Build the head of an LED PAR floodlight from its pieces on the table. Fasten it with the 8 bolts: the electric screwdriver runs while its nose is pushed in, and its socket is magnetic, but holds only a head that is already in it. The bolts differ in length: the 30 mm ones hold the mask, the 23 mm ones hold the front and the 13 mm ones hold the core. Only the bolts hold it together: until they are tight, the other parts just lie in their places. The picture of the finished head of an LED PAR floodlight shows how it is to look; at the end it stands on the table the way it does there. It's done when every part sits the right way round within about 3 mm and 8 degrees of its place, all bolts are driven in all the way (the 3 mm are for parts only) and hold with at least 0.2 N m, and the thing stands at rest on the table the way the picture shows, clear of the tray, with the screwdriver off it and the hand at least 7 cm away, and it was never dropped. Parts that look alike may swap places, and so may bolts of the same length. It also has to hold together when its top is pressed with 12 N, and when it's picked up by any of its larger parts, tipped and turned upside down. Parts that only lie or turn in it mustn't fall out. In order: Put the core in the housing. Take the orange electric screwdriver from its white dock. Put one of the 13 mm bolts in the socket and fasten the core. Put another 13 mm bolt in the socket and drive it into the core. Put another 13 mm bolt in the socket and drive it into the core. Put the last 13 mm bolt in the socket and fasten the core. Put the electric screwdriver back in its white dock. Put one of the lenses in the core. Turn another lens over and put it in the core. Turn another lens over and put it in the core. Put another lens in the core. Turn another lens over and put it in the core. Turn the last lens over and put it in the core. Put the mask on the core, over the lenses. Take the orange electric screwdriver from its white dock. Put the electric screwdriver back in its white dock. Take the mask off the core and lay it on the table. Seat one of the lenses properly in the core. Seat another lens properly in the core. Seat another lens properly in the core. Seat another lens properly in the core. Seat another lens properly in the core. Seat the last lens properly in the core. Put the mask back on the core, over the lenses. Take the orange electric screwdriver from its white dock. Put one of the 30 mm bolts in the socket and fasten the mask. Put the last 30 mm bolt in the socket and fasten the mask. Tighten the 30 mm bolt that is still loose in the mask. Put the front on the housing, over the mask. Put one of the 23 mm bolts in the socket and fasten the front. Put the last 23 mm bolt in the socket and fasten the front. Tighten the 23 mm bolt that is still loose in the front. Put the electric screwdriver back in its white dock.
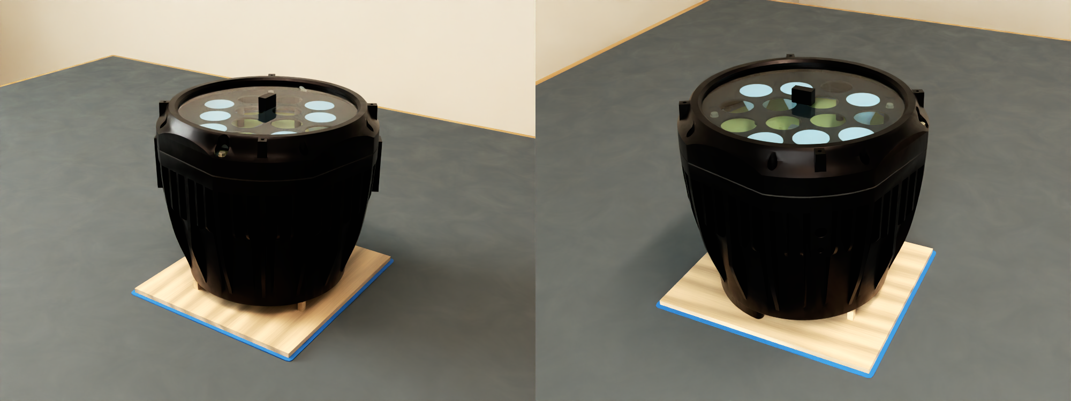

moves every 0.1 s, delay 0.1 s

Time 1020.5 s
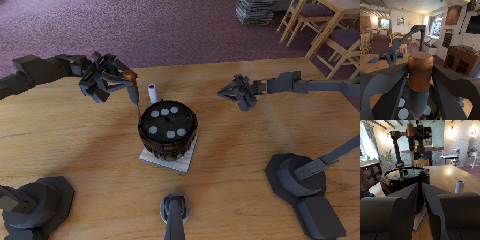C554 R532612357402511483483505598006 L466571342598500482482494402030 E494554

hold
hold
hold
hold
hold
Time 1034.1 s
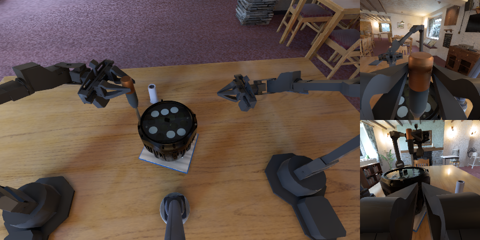C554 R532612357402511483483505598006 L464574340599498483483499401030 E494554

hold
hold
hold
hold
hold
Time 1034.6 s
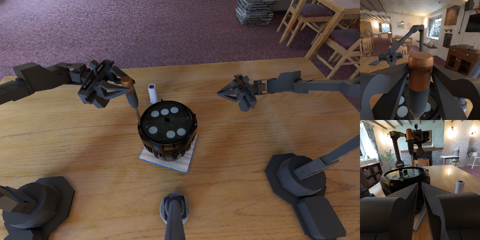C554 R532612357402511483483505598006 L464575340599498483483499401030 E494554

hold
hold
hold
hold
L500512500
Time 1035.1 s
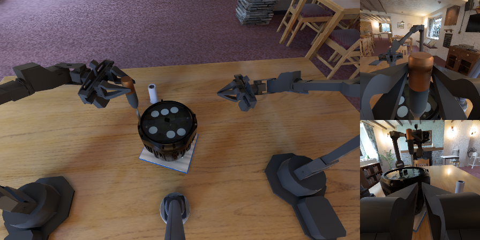C554 R532612357402511483483505598006 L464575340599498483483499401030 E494554

L500506499501500502500
L499500498501500501500
L499493497502500499500
L499488497502500498500
L499488497
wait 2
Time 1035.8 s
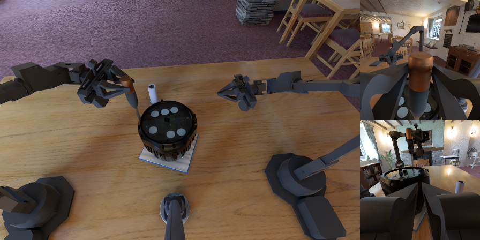C554 R532612357402511483483505598006 L464574340599497483483500401030 E494554

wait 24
L499487497503500498500
L498483497503500497500
L498480497
L497478498
L497475498504499496500
L496471498
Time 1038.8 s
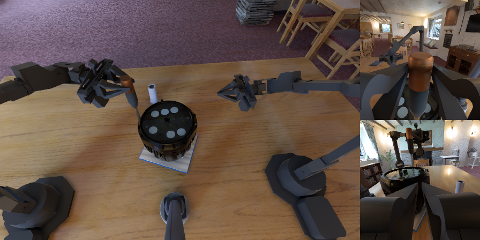C554 R532612357402511483483505598006 L464573340599498483483500401030 E494554

L498466496504500495500
L500462494504501496500
L508463496503501497500
L519464499503501498500
L534466500502501498500
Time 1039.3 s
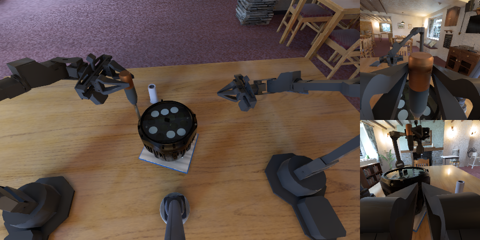C554 R532612357402511483483505598006 L464569340599497483483499401030 E494554

L547472502501501499500
L559475500501501499500
L567475497501500499500
L570476493
L570476489501500497500
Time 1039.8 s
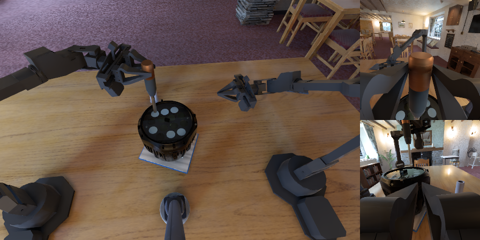C554 R532612357402511483483505598006 L485563342599500483483498401030 E494554

L565478486
L559480484501500496500
L548484484
L536488485501499495500
L522495489500499496500
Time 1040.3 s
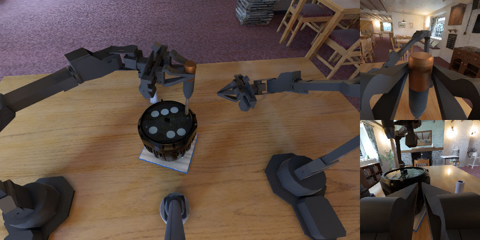C554 R532612357402511483483505598006 L509562337599499483483497401030 E494554

L511500493500499497500
L503499496
L499498497
L499494496
hold
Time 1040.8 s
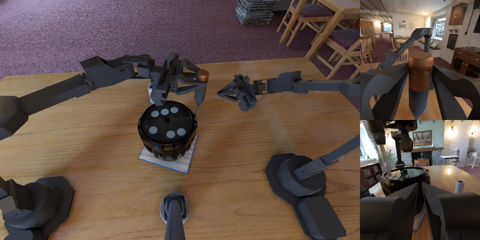C554 R532612357402511483483505598006 L514566336599499484484496401030 E494554

hold
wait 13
L499489495
L499491495
L500494494
L500495494
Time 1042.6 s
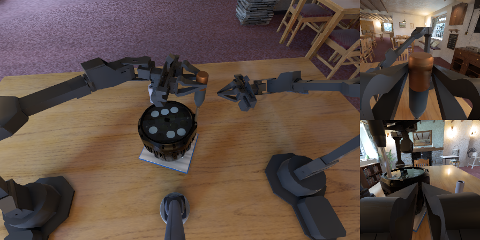C554 R532612357402511483483505598006 L514567336599499484484496401030 E494554

L500495494
L500495495
L497491497
L492486499
L492486500
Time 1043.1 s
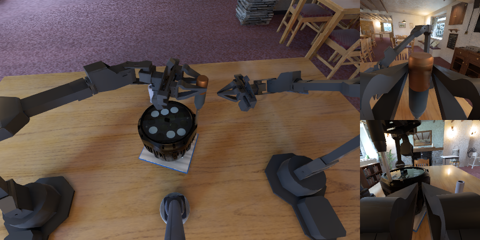C554 R532612357402511483483505598006 L514570336599500484484496401030 E494554

L492488502
L493489503
L494491503
L495494501
L497496498
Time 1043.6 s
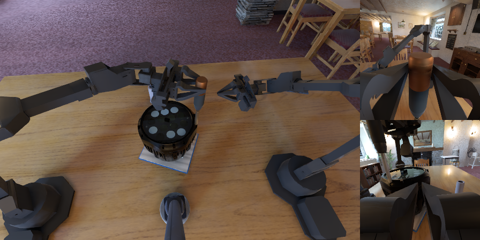C554 R532612357402511483483505598006 L513571336599499483483496401030 E494554

L498495497
hold
hold
hold
hold
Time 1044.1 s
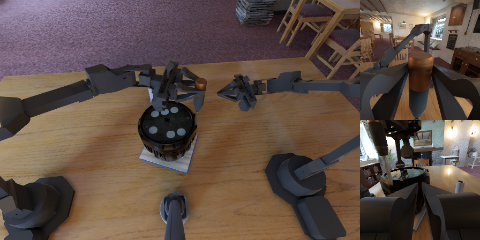C554 R532612357402511483483505598006 L513572336599498484484496401030 E494554

hold
hold
hold
hold
hold
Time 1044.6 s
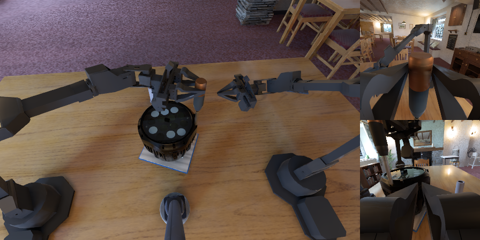C554 R532612357402511483483505598006 L513572336599498484484496401030 E494554

hold
hold
hold
hold
L499497496500500499500
